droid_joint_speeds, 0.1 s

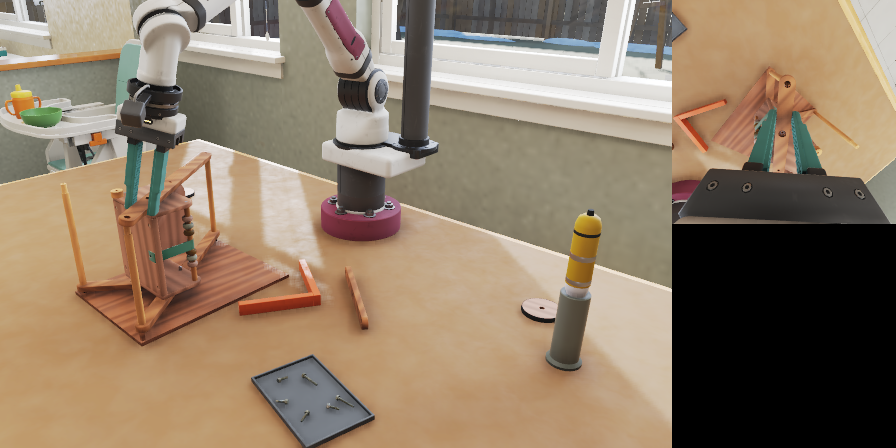R joints -8 35 78 -33 71 138, 500 26 960, 16 -18 -97, 58 -78 24, 21. Camera 865 758 1261, -66 -64 -40, -69 72 0

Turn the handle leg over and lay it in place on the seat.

[0.07, 0.10, -0.21, 0.14, 0.24, -0.31, 0.99]
